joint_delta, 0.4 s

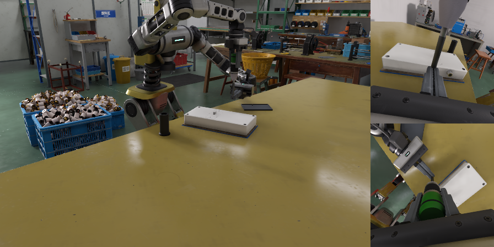R joints 123 11 -110 89 -57 79 9, 420 1 251, 1 1 -100, 87 -50 0, 36. L joints 35 39 -55 94 -50 48 -84, 420 11 94, -1 -99 -17, -100 1 0, 1. Torso joints 351. Base. Camera 976 -1280 490, -51 78 -36, 84 54 0

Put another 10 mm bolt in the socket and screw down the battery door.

R501500500501499499501490 L500500500500500500500517 B500500500
